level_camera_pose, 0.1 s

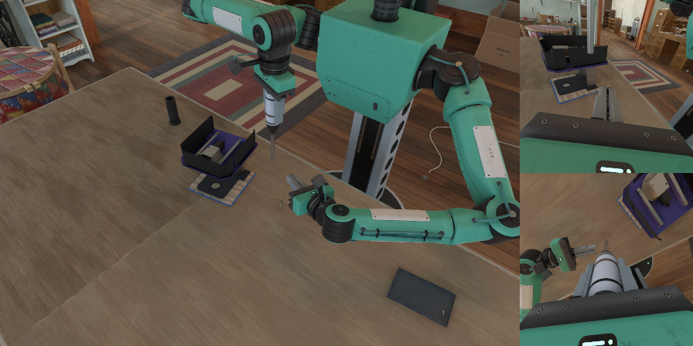R 24 526 738, 0 100 0, -48 0 88, 36. L 76 724 704, -45 18 87, 89 7 45, 2. Base. Camera 883, -1 70 71, 100 2 0
R506631434500600500452500588036 L519681426455518587589507545002 B500500500

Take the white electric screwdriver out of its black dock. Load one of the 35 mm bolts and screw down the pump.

R510631433500600500452500588026 L514679430452508588588502548000
